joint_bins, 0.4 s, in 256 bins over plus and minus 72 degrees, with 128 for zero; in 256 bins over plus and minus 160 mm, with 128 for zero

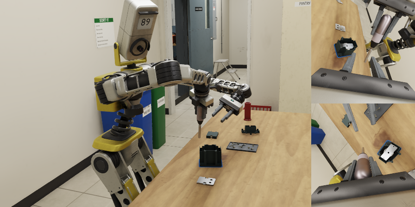R joints 107 10 -104 101 -60 54 20, 332 105 224, -18 38 -91, 84 -42 -35, 35. L joints 62 54 -68 81 -44 95 -70, 394 197 187, -46 -75 -47, -87 28 40, 44. Torso joints 400. Base. Camera 789 -1313 667, -42 87 -25, 90 42 -6

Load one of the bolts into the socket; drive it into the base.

128 128 128 128 128 128 128 52 140 123 118 120 93 123 143 30 128 128 128 128
